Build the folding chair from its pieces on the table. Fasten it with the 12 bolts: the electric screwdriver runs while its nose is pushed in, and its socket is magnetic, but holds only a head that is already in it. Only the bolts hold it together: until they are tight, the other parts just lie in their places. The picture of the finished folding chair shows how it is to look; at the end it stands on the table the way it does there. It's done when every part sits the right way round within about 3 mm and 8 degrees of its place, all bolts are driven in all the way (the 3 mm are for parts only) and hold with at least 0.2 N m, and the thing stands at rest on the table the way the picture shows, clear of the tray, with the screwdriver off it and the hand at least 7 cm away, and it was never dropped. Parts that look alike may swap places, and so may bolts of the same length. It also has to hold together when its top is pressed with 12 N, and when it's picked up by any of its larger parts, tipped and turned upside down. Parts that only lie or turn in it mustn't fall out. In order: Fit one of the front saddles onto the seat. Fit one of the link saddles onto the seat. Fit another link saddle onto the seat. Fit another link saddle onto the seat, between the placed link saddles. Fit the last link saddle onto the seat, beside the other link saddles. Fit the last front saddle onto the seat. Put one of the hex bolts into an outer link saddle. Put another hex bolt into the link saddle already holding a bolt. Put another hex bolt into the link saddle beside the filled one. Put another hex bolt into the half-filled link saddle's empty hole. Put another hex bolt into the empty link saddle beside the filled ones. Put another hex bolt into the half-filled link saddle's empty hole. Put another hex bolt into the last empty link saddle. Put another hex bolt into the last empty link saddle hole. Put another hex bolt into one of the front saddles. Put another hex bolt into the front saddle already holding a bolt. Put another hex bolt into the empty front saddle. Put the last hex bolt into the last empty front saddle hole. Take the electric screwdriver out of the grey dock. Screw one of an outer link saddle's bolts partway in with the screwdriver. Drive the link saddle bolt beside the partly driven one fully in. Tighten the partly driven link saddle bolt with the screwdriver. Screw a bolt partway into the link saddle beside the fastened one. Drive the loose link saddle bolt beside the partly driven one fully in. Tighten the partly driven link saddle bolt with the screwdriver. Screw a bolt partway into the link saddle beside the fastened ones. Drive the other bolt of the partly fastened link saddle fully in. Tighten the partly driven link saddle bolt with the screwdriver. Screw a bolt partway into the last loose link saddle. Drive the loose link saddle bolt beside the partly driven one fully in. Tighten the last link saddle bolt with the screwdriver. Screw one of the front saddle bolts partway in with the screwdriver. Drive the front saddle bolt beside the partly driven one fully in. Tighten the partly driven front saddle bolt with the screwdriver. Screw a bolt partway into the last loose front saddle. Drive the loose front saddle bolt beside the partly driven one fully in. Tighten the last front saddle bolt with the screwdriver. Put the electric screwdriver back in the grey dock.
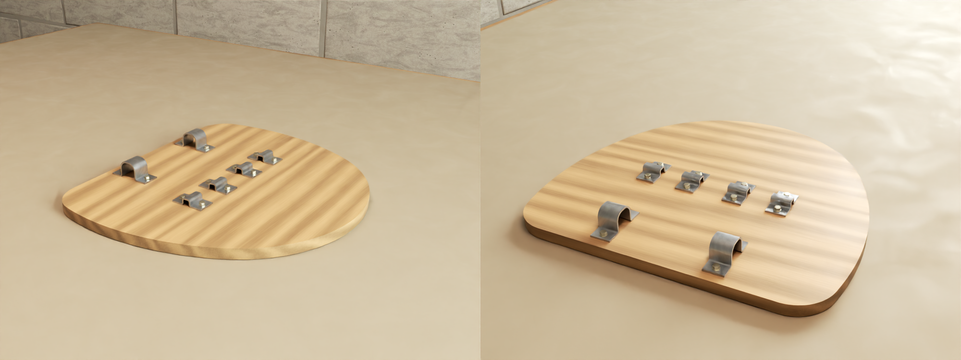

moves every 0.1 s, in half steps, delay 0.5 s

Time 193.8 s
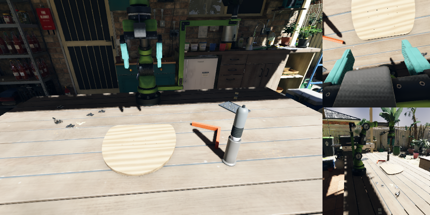C527 R484526374500600500400500493094e478477451

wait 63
R497502500500500500469
R490506502500502500500
R479512506500504500500
R460522512500508500500
R442530518500512500500
R428538524500516500500
R421544529500518500500
R415546529500520500500
R414546528500520500500
R414546528500518500500
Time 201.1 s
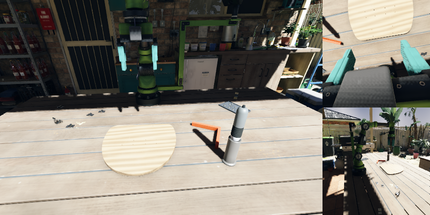C527 R476531376500600500400500499069e477476454

R414546528500518500500
R411546528502518501500
R410546527502518501500
R411546528500518500500
R413548530499518502500
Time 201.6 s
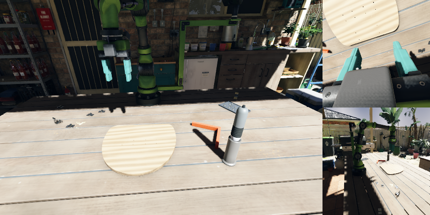C527 R453543384500600500401500516063e473475458

R415548529499518502500
R414548528500518500500
R412548527500520500500
R412548527502520501500
R412548527500518503500
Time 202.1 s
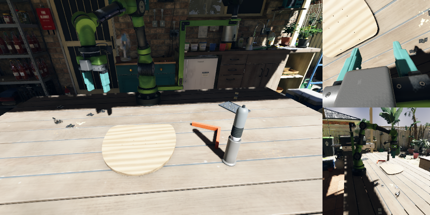C527 R432554390500600500405500531063e468476455

R411548528499518502500
R413548530500518500500
R414548528500518500500
R414548528499518502500
R414546528499518502500
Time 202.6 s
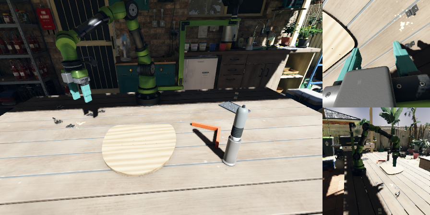C527 R409568398500600500412500547063e459480446

R412546527499518502500
R414546525500518500500
R424540523502516501500
R437534520500514503500
R457524515499510502500
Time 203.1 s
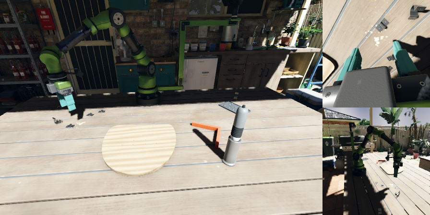C527 R385581406500600500421500562063e444490439

R475514510500506500500
hold
R497500500
hold
R500500500
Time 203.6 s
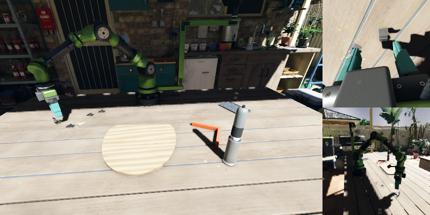C527 R365591412500600500431500572063e431501436

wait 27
R500502500500500500496
R500506500499502502500
R500514500499504502500
R497526500500506500500
R496534499500508500496
R496536499500508500500
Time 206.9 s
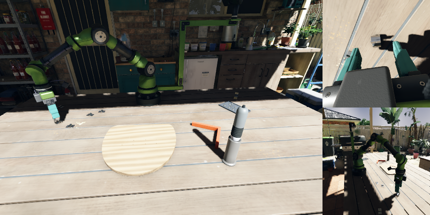C527 R363592413500600500432500573063e430502436

R498532499500506500496
R500526500
R500518500500500500496
R500512500
R500506500500500500496
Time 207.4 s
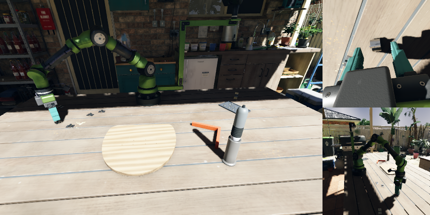C527 R363598412499600500436500577055e428505435

hold
R500500500500500500496
hold
R500500500500500500496
hold
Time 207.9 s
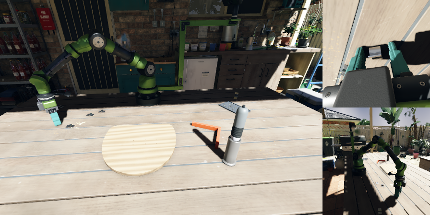C527 R362604412500600500437500578043e427508434

R500500500500500500496
hold
R500500500500500500496
hold
R500500500500500500496
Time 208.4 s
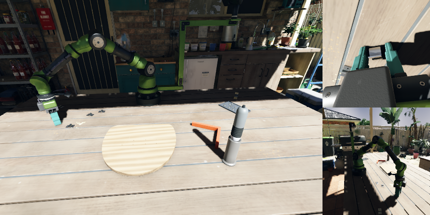C527 R362604412500600500437500578035e427508434

hold
R500500500500500500496
hold
hold
hold
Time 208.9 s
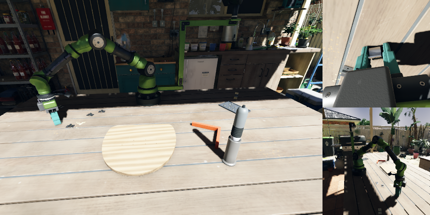C527 R363604412500600500437500578024e427508434

hold
hold
hold
hold
hold
R500500500500500500516
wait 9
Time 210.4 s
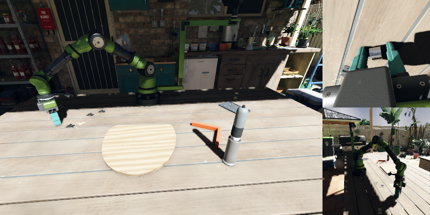C527 R363604412500600500437500578039e427508434

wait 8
R500496500
R500488500
R501476498
R501460498
R498452499500500500524
R498456499
R501472498498498499500
R501488498
R500498500500500500500
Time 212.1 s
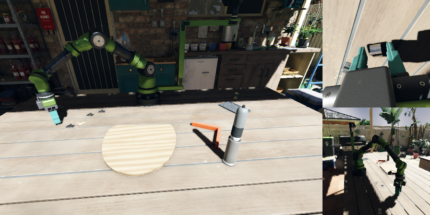C527 R363599412500600500437500578039e428505435

hold
hold
hold
hold
hold
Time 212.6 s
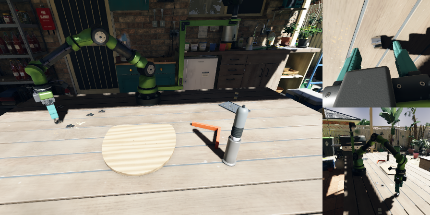C527 R363592412500600499437500578063e429503436

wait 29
R500500500500500500496
R500506500
R500512500
R499524502
R497534503500500500496
R499536502
R500532500500500500496
R500526500
R498518499500500500496
